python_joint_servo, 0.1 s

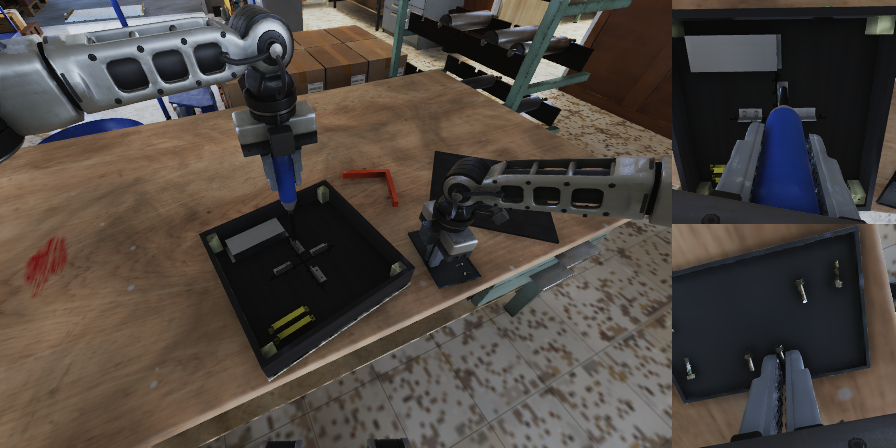R joints 80 41 -108 90 -98 66 128, 459 -211 775, 0 0 -100, -97 -25 0, 5. L joints 92 22 -90 81 -88 91 -102, 501 81 957, 0 0 -100, 33 -94 0, 31. Torso joints 397. Base. Head -1 48. Camera 119 -1 1268, 67 -1 -75, -1 -100 0
right.servo_j([1.399, 0.720, -1.884, 1.574, -1.715, 1.148, 2.228])
right.gripper.move(0.005)
left.servo_j([1.607, 0.389, -1.576, 1.406, -1.538, 1.582, -1.776])
left.gripper.move(0.031)
torso.move(0.397)
base.move(0.000, 0.000, 0.000)
head.move(-0.014, 0.842)

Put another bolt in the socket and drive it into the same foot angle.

right.servo_j([1.398, 0.719, -1.885, 1.573, -1.718, 1.145, 2.229])
right.gripper.move(0.007)
left.servo_j([1.601, 0.388, -1.580, 1.407, -1.544, 1.576, -1.773])
left.gripper.move(0.000)
